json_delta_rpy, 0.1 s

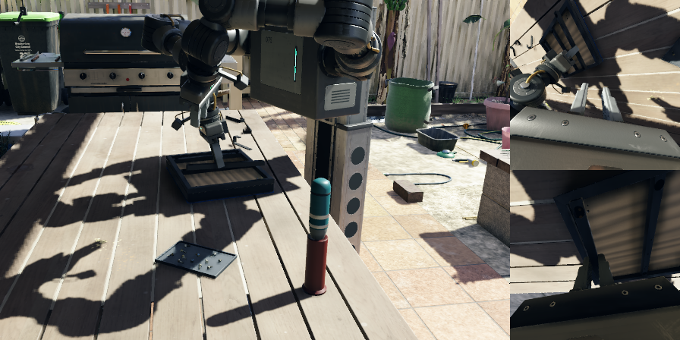R 389 82 95, -21 10 -97, -24 -97 -5, 13. L 516 223 268, -15 -50 -85, 77 48 -42, 26. Base. Camera 1001 1228 543, -51 -79 -34, -85 53 2

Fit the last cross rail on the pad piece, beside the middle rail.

{"right": {"position": {"x": -1.6, "y": -0.6, "z": -5.9}, "rotation": {"roll": -0.5, "pitch": 0.6, "yaw": 0.6}, "grip": 0.00}}
